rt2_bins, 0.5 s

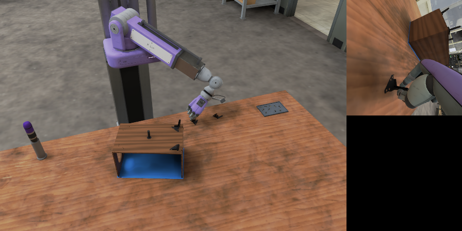R 457 242 25, -34 -34 -88, 71 -71 0, 0, tips 16 39 121, 18 55 121, 7 33 70, -8 28 64, -17 31 56. Base. Camera 1567 -169 1031, -74 20 -64, 29 96 -3

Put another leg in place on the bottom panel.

0 131 124 150 128 128 126 254 128 128 128 128 128 128 128 128 128 128 128 128 128 128 128 128 128 128
